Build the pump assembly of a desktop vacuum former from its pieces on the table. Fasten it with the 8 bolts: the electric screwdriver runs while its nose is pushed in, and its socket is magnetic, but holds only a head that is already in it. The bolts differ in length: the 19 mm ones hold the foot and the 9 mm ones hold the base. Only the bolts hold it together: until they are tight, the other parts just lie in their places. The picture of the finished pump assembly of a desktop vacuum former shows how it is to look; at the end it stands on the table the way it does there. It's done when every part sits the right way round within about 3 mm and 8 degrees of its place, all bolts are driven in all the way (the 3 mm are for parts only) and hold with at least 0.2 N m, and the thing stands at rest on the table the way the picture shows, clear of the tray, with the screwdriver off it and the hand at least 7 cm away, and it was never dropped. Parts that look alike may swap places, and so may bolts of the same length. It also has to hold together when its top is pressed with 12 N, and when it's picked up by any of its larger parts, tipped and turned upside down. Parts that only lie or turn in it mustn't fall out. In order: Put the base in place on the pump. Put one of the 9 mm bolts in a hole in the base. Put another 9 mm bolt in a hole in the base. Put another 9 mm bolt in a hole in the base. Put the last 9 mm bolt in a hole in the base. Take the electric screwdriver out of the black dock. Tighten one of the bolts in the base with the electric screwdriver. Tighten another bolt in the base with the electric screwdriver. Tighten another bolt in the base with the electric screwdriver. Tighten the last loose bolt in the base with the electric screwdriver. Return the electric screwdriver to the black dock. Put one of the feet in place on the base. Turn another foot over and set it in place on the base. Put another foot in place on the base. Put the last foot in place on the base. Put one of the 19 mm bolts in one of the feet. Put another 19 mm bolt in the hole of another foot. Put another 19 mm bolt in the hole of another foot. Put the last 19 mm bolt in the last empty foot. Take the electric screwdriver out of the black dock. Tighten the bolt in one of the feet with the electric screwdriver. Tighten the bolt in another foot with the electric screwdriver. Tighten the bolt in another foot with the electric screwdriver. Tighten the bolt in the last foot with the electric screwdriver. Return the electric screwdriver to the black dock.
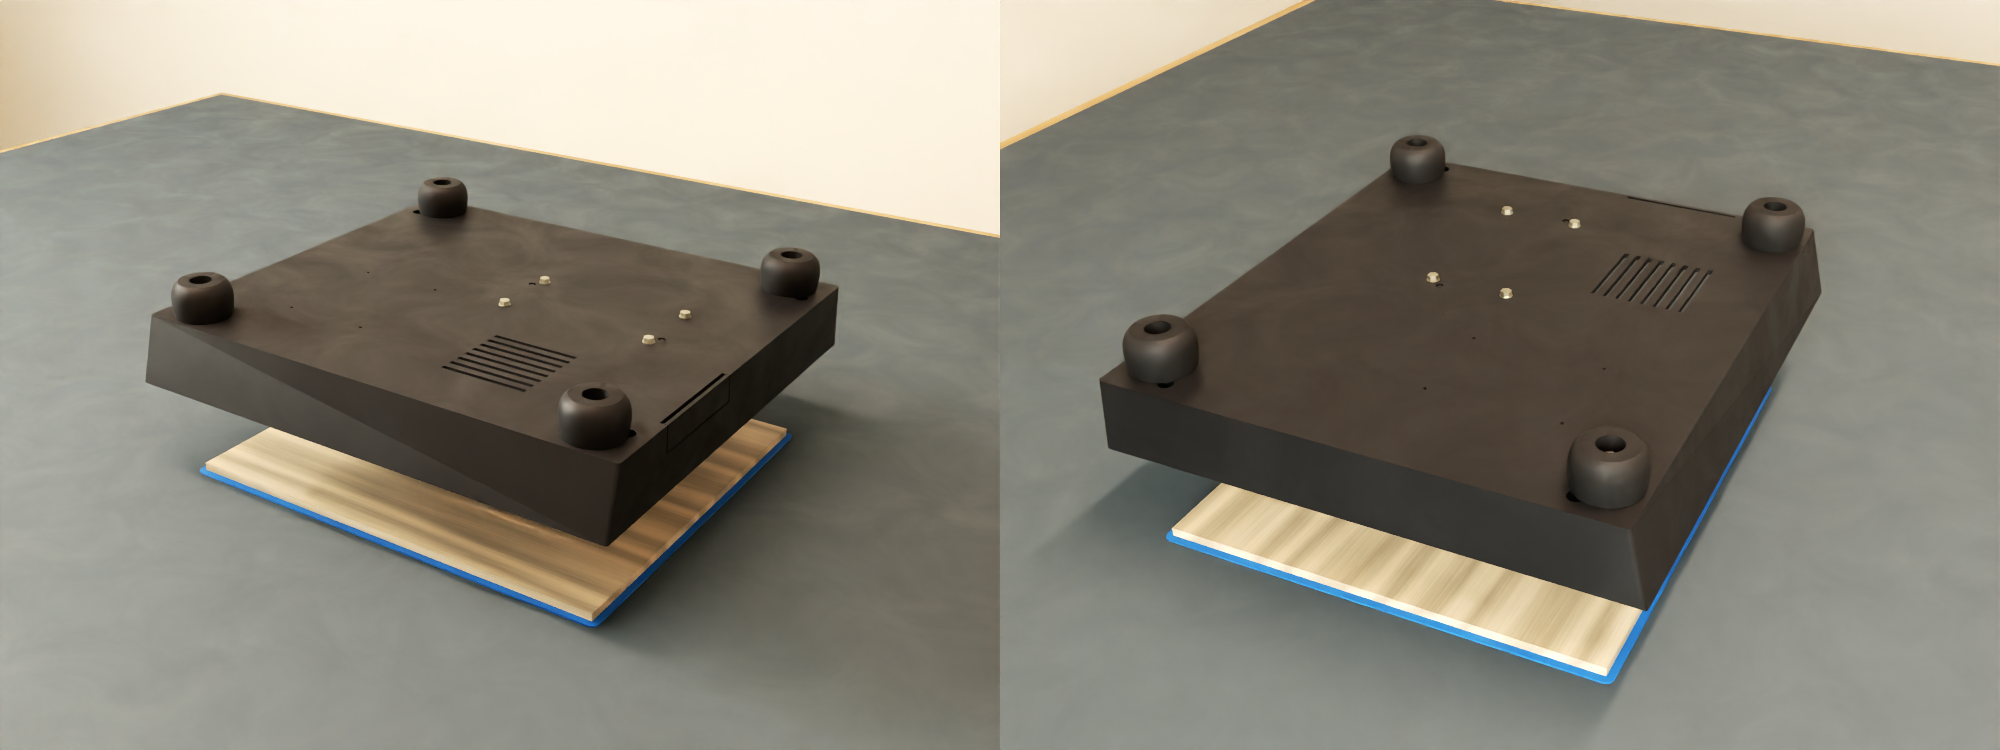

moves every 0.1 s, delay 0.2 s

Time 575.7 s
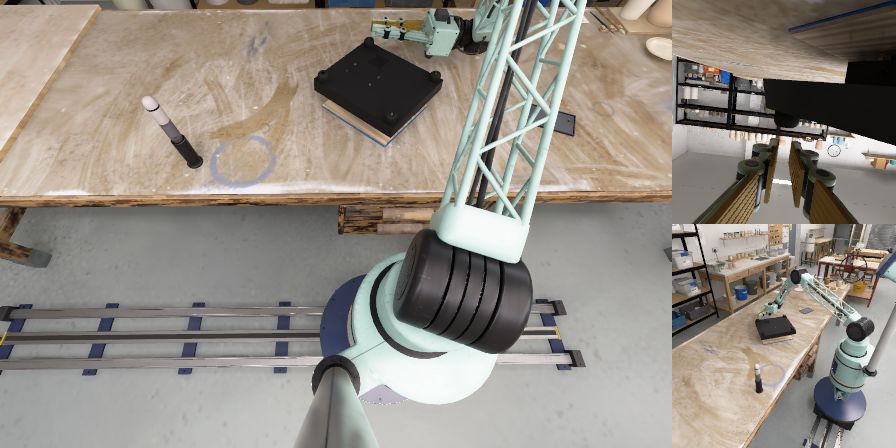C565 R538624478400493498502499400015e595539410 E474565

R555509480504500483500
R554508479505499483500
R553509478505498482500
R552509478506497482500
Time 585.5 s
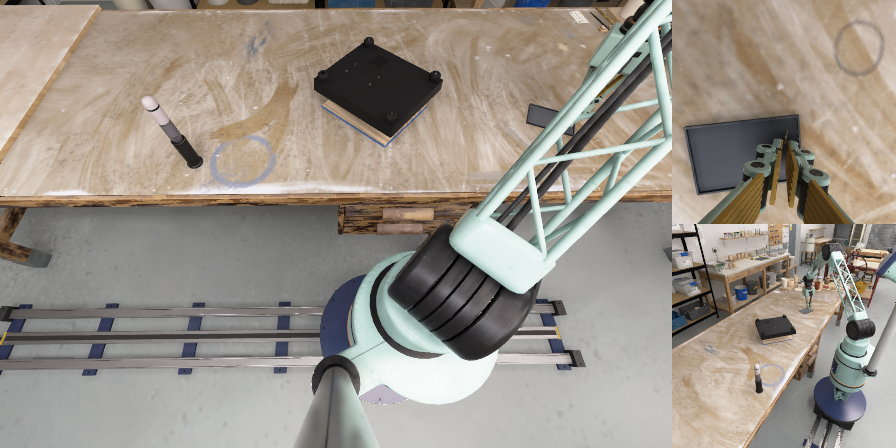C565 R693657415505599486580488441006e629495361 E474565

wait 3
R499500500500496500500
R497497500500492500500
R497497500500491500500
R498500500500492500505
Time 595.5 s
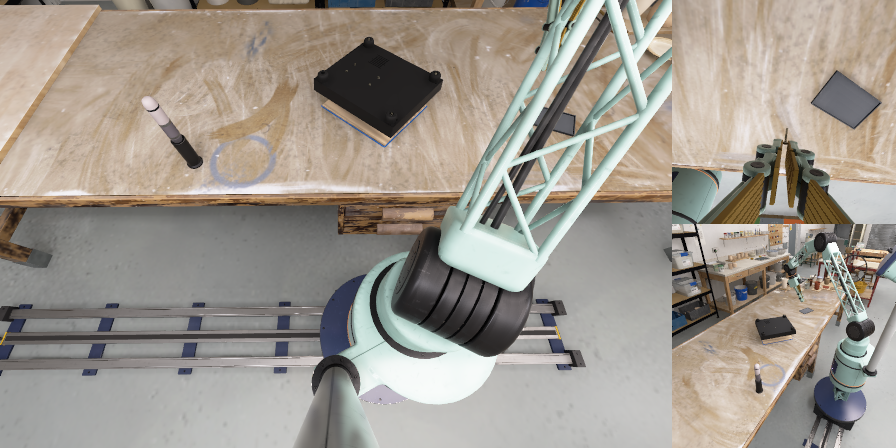C565 R639612420510589455599492506007e590475366 E474565

R441493507486483497500
R441495506487483497500
R442499505488484496500
R442500504489484495500
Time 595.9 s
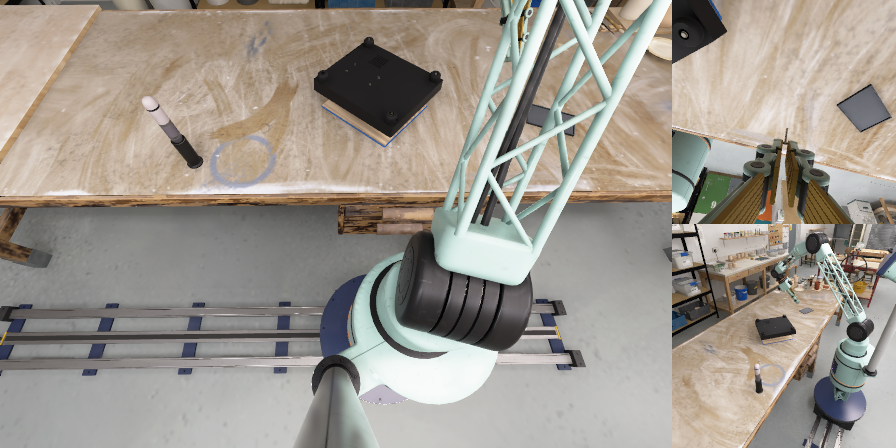C565 R615608423528578445594490534007e570475373 E474565

R441501506489484495500
R440500506490484494500
R441500506491484494500
R441500505491484494500
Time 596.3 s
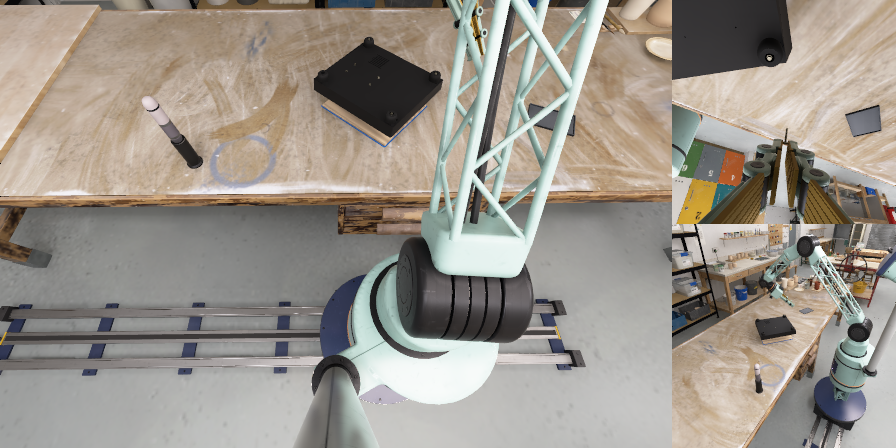C565 R590608425548567443582490557007e549478380 E474565

R442501506490484493500
R442501507490483492500
R443503507491483492500
R443502506491483491500
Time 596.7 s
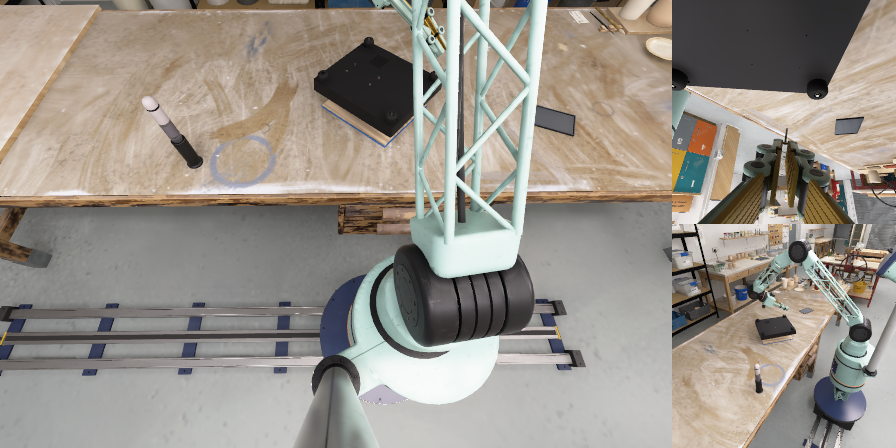C565 R565608428568554450564491577007e526482383 E474565

R443502507490482490500
R442502507491483489500
R442502506493485490500
R443504506495487491500
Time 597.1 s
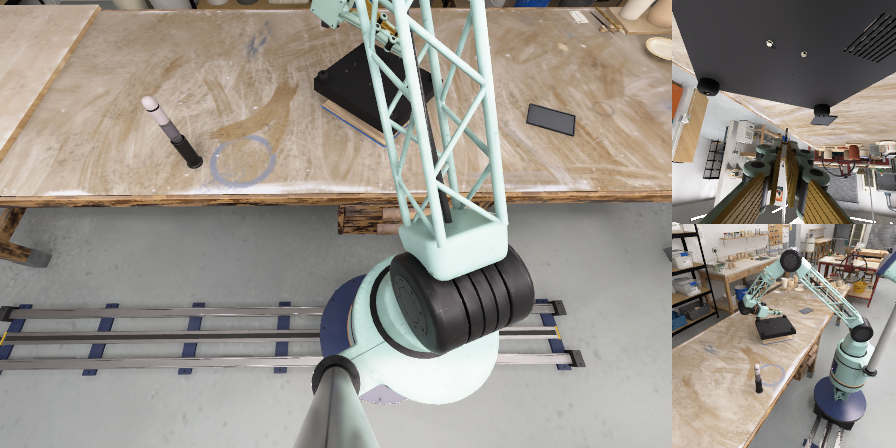C565 R541609431586537464540496591007e501491384 E474565

R443506506496487492500
R444508507497488492500
R443509506497488491500
R445512507496488490500
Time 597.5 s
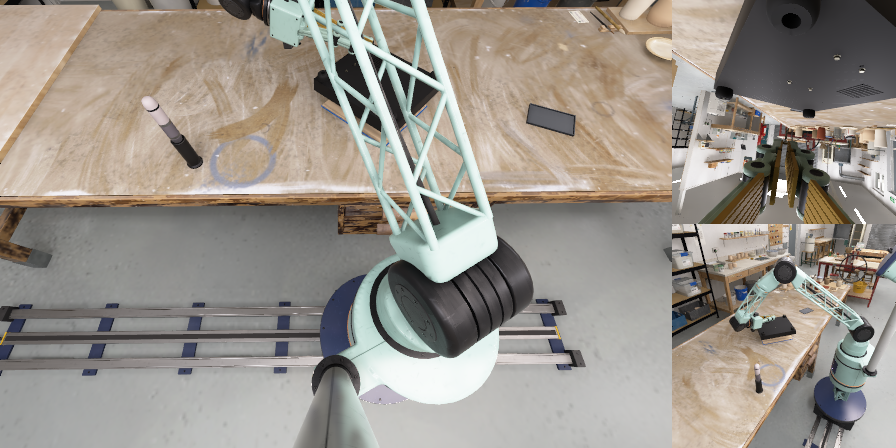C565 R517610433595524480521498598007e478500383 E474565

R448514506497488489500
R457516506498490490500
R469517505499494493500
R483518504500497496500
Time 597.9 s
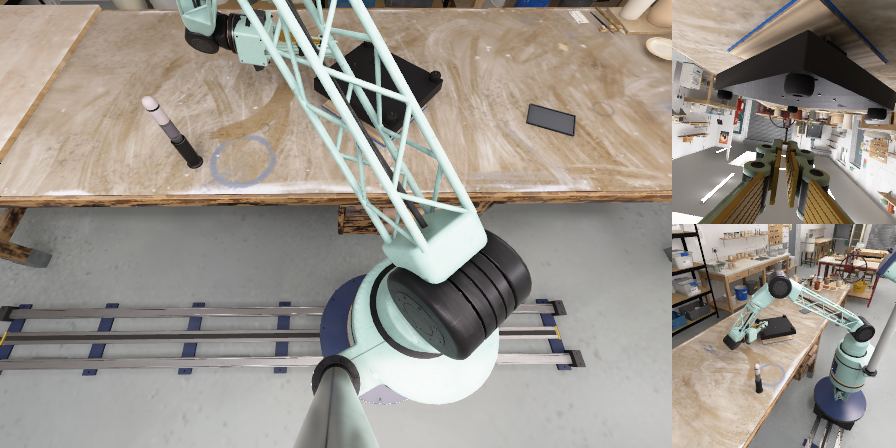C565 R494615436599510496504501600007e458514380 E474565

R494517502
R500513500500499500500
hold
hold
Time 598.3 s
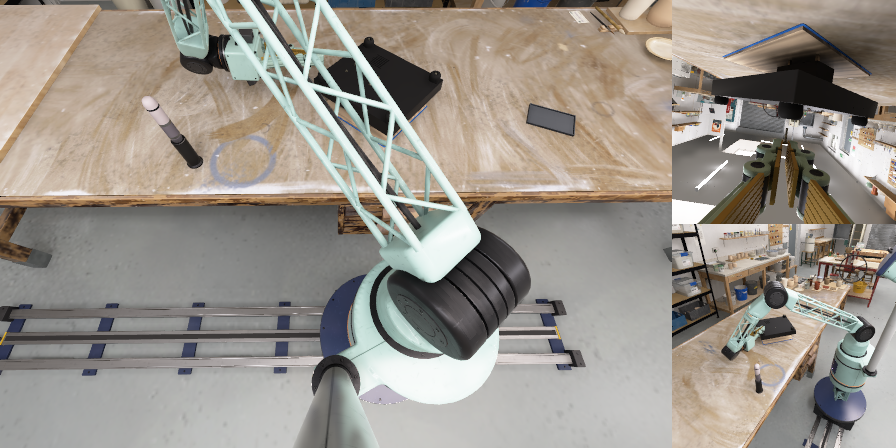C565 R487622437600504500500501600007e449525381 E474565

hold
hold
hold
hold
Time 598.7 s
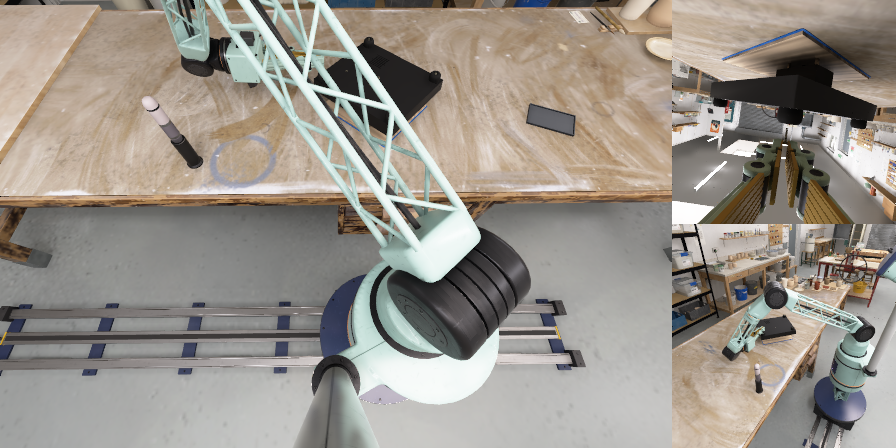C565 R487623437600505500500501600007e449526381 E474565

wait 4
R500502500
R499506500500501500500
R498509501
R499509501500501500500
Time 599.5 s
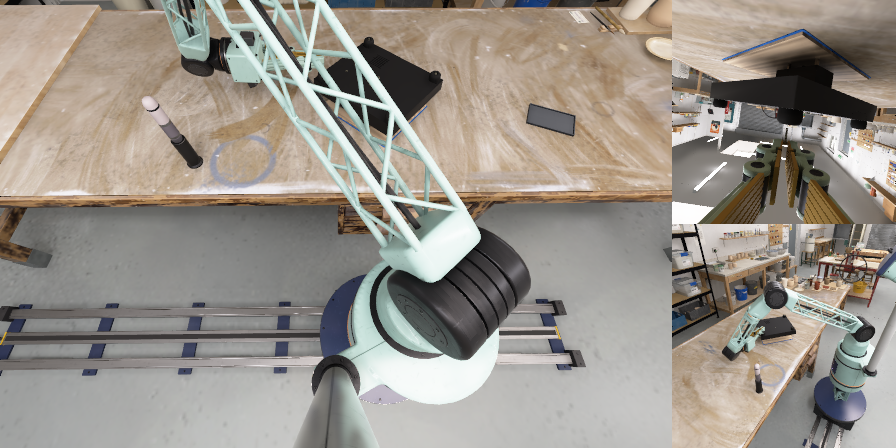C565 R487624437600505500500501600007e449526381 E474565

R499506500
R500504500
hold
R500500501500500501500
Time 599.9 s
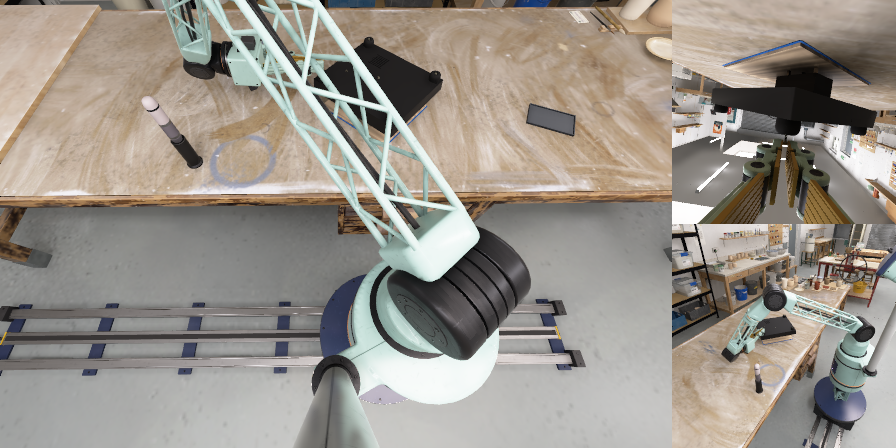C565 R487627437600505499501501600007e448529382 E474565

hold
R500500500
hold
hold
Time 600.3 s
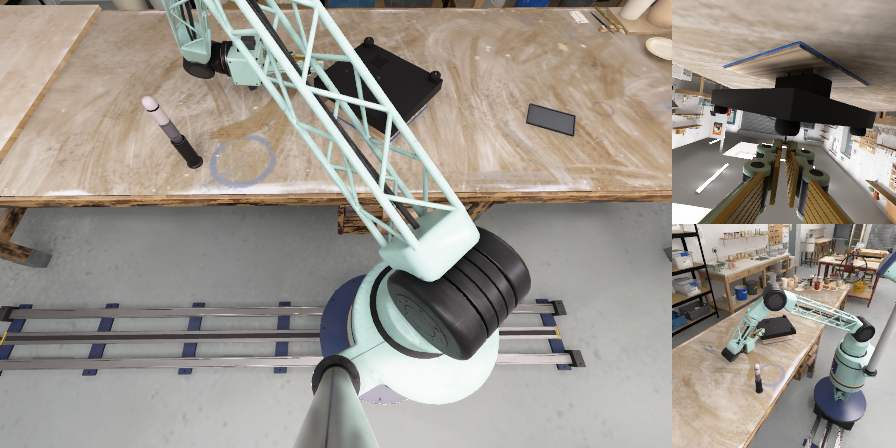C565 R487627438600506499501501600007e448529382 E474565

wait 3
R501500500500499499500
R501499500500498499500
R500499499500497499500
R500499499
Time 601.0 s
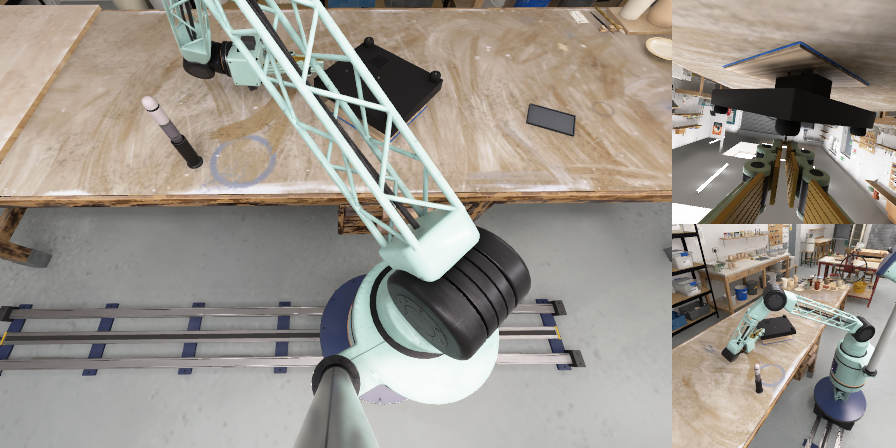C565 R487627437600505499501501600007e448529382 E474565

hold
hold
hold
hold
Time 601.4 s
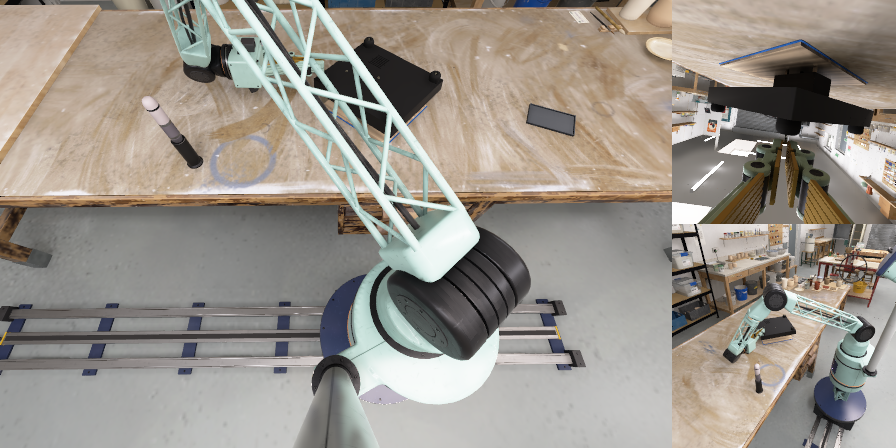C565 R487627437600504502498501600007e448528381 E474565

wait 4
R500501500
R500502501
R500503501
R500502500
hold
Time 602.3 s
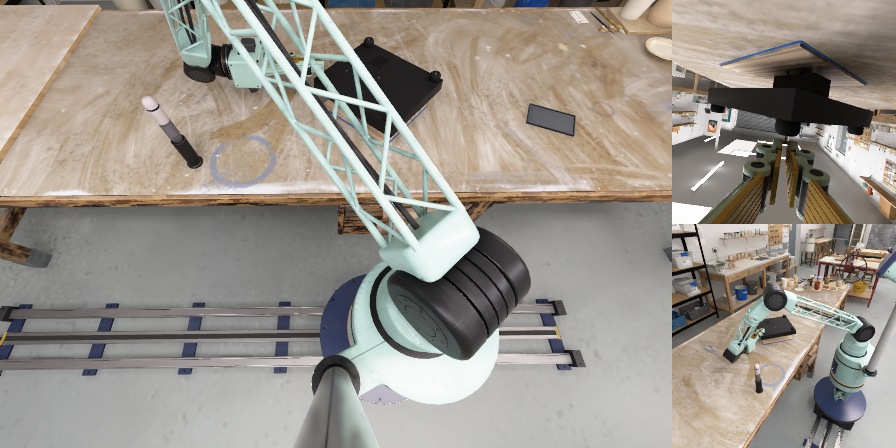C565 R487627437600505502498501600007e448528381 E474565

hold
hold
hold
hold
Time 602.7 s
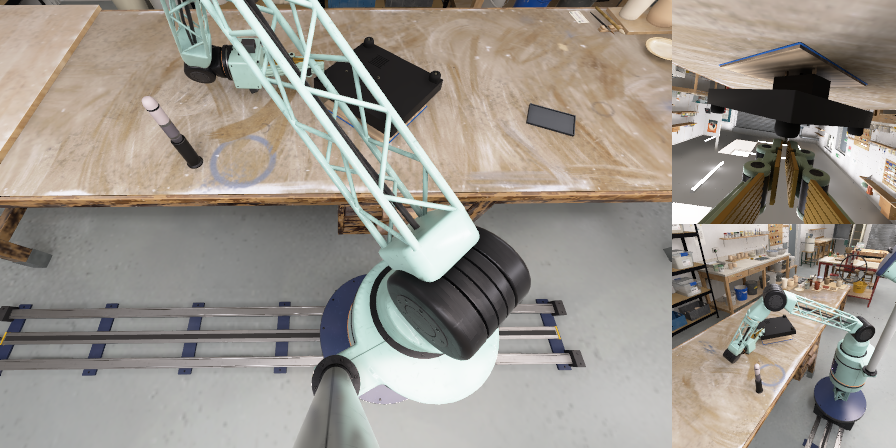C565 R487627437600505502498501600007e447529381 E474565

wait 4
R500502500
R500504500
R499504501
hold
R500500500
hold
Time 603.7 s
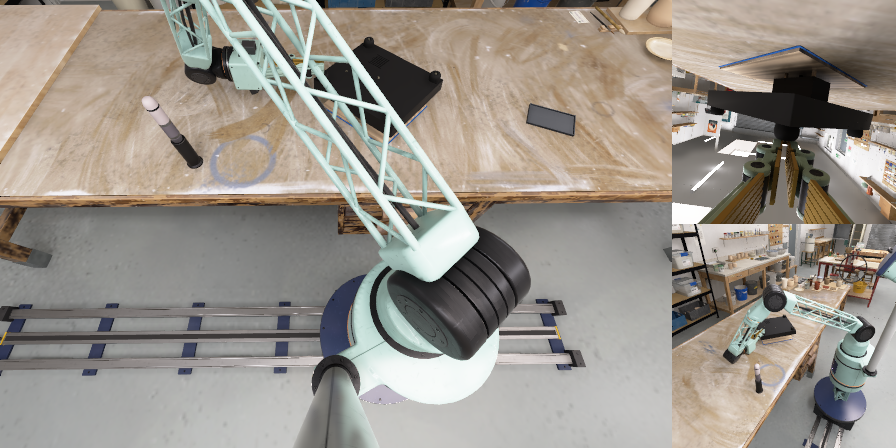C565 R487629437600504502498501600007e447530382 E474565

hold
hold
hold
hold
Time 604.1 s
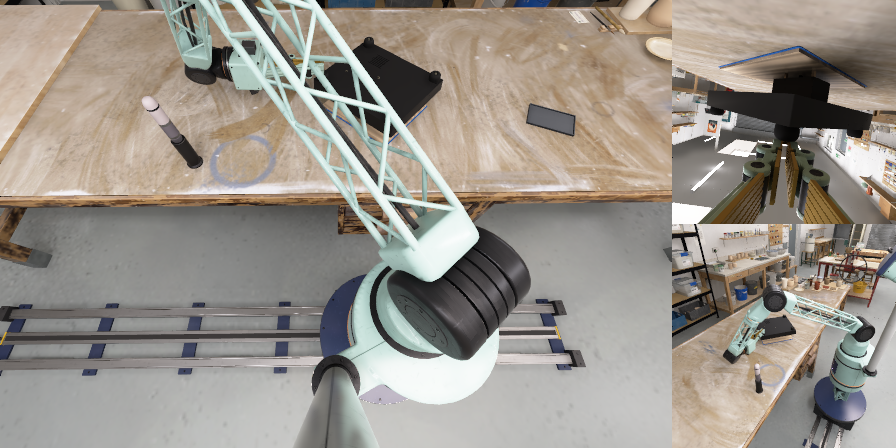C565 R487629437600504502498501600007e447530382 E474565

hold
hold
hold
R501500499500500501500
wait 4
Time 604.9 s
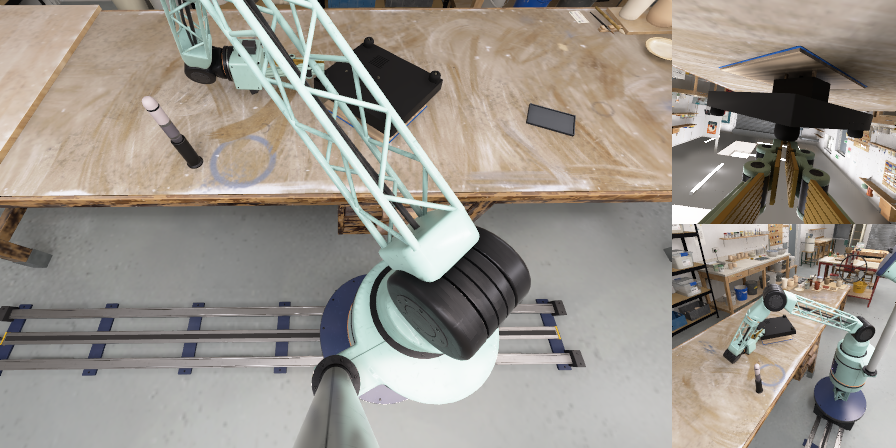C565 R487629437600505502498501600007e447529382 E474565

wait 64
R500500500500500500509
hold
hold
hold
hold
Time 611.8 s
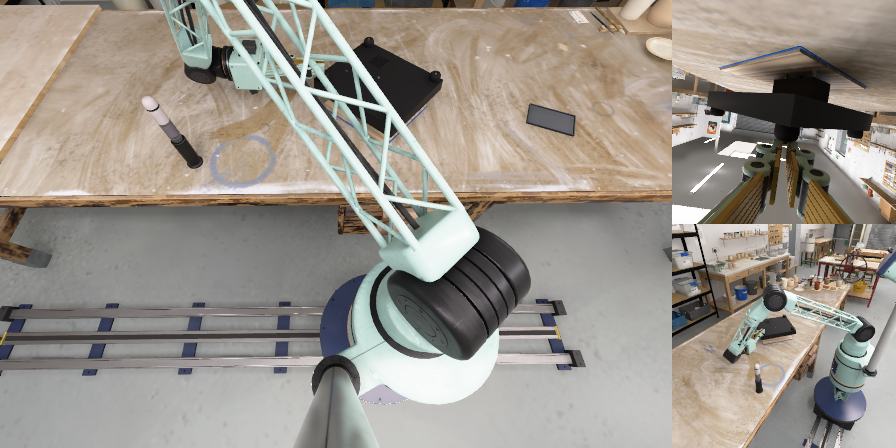C565 R487629437600505502498501600013e447529382 E474565

hold
R500498500
R500491500
R498481499501501501540
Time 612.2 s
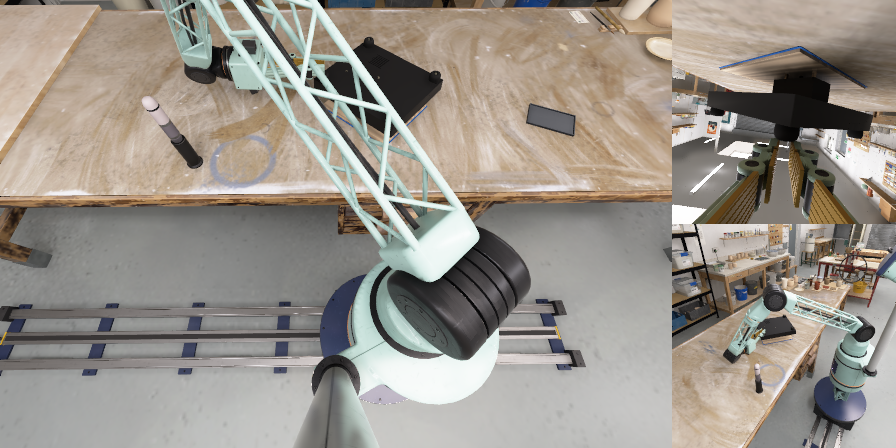C565 R487629437600505502498501600016e447529382 E474565

R494469495503502505540
R488459491506503510540
R483453487508505515536
R478452484510506518500
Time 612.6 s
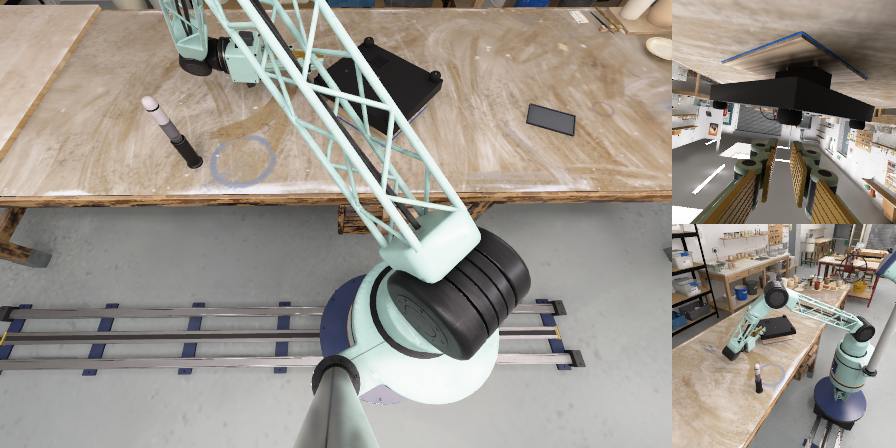C565 R486621436600508501499499600028e449523379 E474565

R475453482510507519500
R471455480509507519500
R466461479508506519500
R461467475507505519500
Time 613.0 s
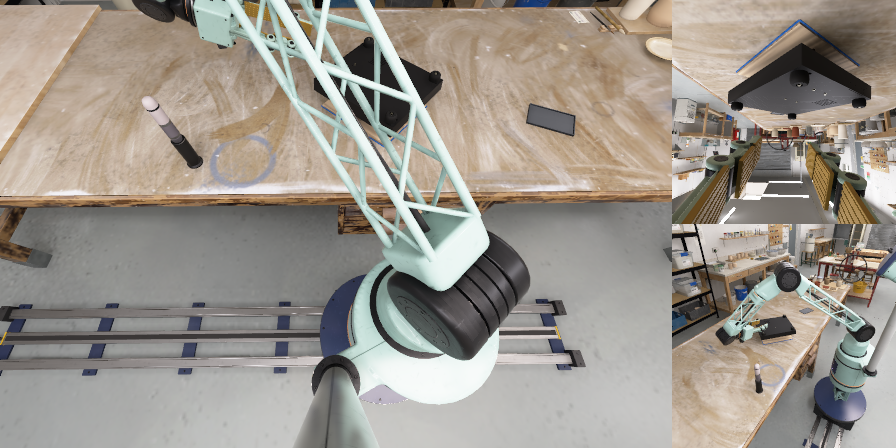C565 R477602430595531497507487599064e456499366 E474565

R458475472506505520500
R456483471505505522500
R454490468504504522500
R453494467504503522500
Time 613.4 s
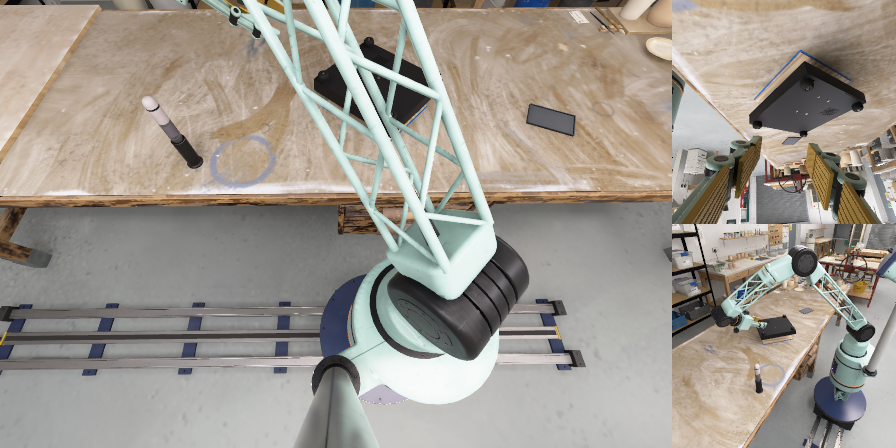C565 R461587420583556496518479596064e462480350 E474565

R452498467503503522500
R452499467502504522500
R450501467501504523500
R450501467501504524500
